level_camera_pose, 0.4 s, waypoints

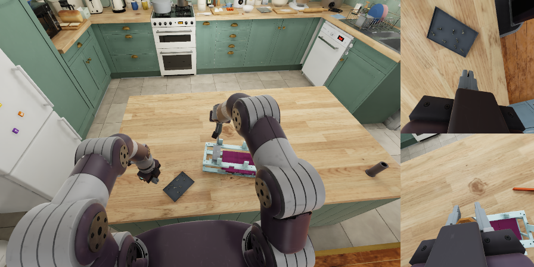R 101 628 627, 9 77 63, 99 -2 -13, 35. L -216 773 359, 7 100 -3, -41 0 -91, 2. Base. Camera 899, 0 76 64, 100 0 0
R525657407509577563599498487035 L446693340507600497459500409002 B500500500

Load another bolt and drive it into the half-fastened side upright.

R525658407509577563599498487026 L446693340507600497459500409000
